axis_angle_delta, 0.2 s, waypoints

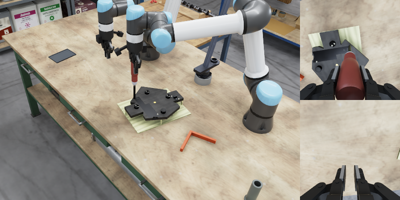R 439 -342 189, 0 0 -100, 16 99 0, 15. L 465 -79 251, 0 0 -100, -38 -93 0, 36. Camera 1241 849 1063, -53 -55 -64, -74 67 4

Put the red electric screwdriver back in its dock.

right position: 0.0 0.0 0.0; rotation: 0.36 0.80 -0.47 0.3
left position: 0.0 0.0 -0.3; rotation: 0.05 -0.60 0.80 0.7; gripper: 0.0
